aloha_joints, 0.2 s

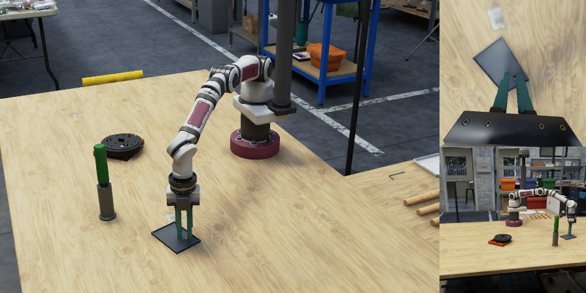R joints -45 72 42 -22 78 -46, 402 395 781, 1 0 -100, -93 36 -1, 14. Camera 764 1471 1605, -35 -82 -45, -92 40 -1
[-0.778, 1.265, 0.729, -0.384, 1.355, -0.806, 0.17]

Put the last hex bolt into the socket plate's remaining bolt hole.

[-0.778, 1.259, 0.732, -0.385, 1.359, -0.851, 0.17]
